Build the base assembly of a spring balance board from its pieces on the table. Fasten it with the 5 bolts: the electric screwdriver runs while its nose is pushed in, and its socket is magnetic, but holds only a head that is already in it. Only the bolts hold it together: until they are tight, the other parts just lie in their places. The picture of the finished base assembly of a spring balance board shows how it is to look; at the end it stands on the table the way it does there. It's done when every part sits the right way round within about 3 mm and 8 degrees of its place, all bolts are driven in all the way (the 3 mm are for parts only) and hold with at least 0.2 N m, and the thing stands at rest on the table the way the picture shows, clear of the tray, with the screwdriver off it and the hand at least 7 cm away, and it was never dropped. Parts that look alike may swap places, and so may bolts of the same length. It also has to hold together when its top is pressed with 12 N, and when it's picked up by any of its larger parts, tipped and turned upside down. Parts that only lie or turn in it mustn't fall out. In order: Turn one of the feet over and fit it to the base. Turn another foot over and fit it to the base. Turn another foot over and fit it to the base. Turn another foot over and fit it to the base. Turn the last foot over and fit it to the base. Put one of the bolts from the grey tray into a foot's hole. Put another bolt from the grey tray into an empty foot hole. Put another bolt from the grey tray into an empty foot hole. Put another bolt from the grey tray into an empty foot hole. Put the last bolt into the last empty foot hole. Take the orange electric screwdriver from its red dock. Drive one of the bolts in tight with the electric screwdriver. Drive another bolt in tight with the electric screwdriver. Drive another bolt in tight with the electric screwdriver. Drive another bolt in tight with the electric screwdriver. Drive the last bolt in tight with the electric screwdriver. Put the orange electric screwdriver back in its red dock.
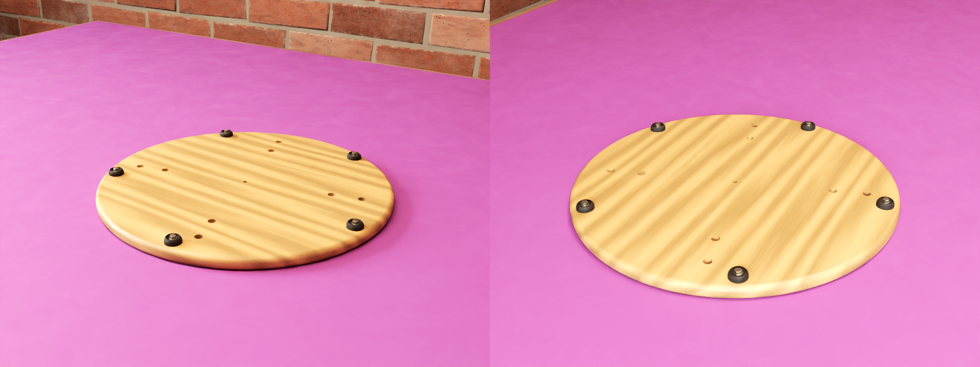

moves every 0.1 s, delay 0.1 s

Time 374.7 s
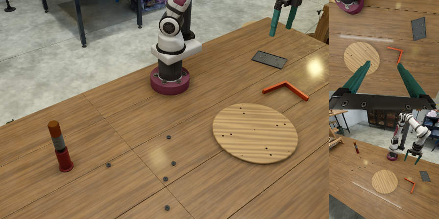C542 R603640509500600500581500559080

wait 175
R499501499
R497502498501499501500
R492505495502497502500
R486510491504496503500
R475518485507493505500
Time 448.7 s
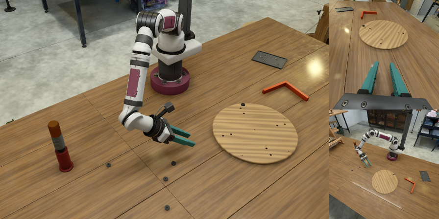C542 R520702434577560522528499404032

R478510477503510488500
R479512480502509489500
R484513484501507491500
R490513489501505494500
R495511493501503497500
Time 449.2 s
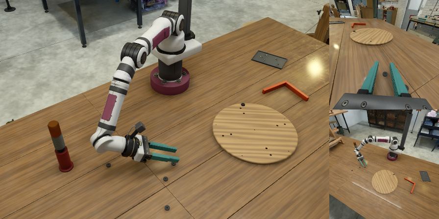C542 R509707423591541512513499401032

R499508497
hold
hold
R500501500
hold
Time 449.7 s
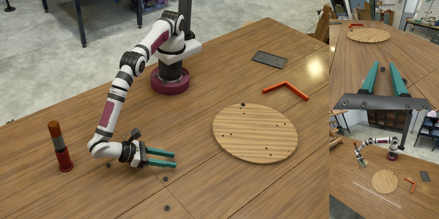C542 R508710421592538509510500401032

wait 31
R500500500500500500492
hold
R500501500
hold
hold
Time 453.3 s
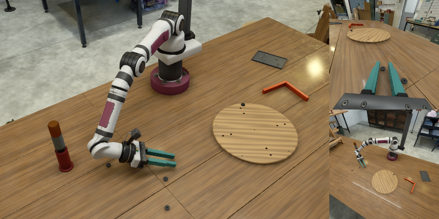C542 R508710421592538509510500401024

R500501501
R500502501
R500502501
R500503501
R500503501
R500503500
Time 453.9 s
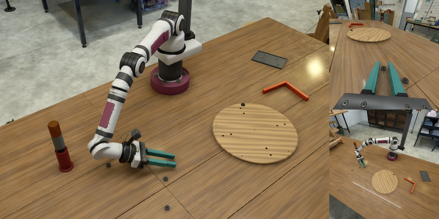C542 R508711421592538509510500401024

R500503500
R500503500
R500502500
R500502500
R500503500
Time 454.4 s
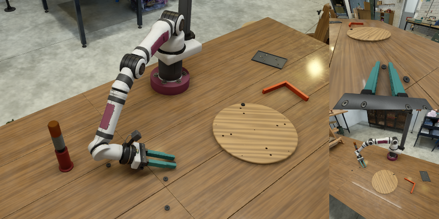C542 R508713421592538509510500401024

R500503500
R500502500
R500503500
R500500500
hold
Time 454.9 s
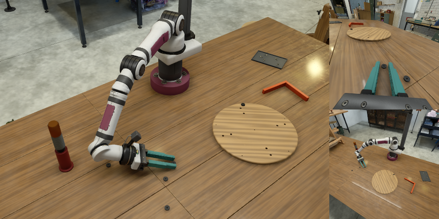C542 R508713421592537510510500401025

hold
hold
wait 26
R500500500500500500497
hold
hold
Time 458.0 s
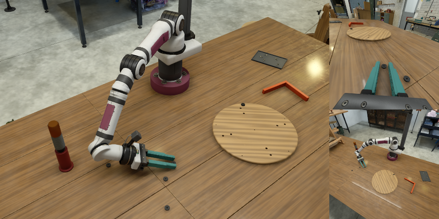C542 R508713421592538509510500401024

R500500500500500500497
R500500500500500500497
R500500500500500500497
R500500500500500500497
R500500500500500500497
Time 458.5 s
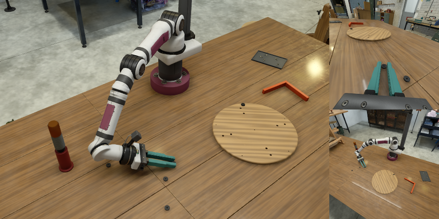C542 R508713421592538509510500401016

hold
R500500500500500500497
hold
hold
hold
hold
R500500500500500500497
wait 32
R500498500
R503494499500499502500
R508489499499498504500
R516486500498497508500
R525486501498494513500
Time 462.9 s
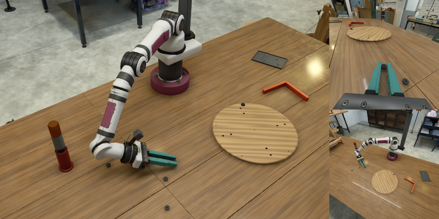C542 R509711421591541510512499401015

R531487502497493517500
R534490502497492518500
R536492502496492517500
R536493504495492517500
R535493505495493517500
